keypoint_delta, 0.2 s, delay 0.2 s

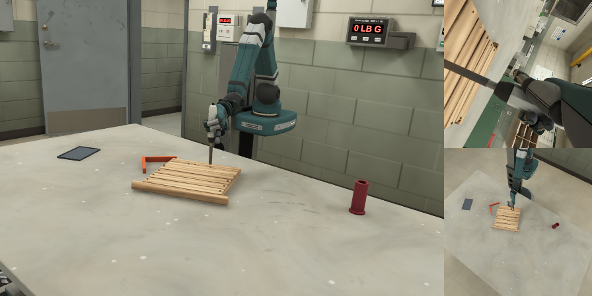R -64 335 1284, -85 33 -41, 40 -11 -91, 0, tips 65 96 79, 22 32 68, 4 34 59. Base. Camera 501, 2 29 96, 100 -6 0

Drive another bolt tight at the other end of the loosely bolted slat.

R500504500500501500500501500t499500501i501502495m500505496
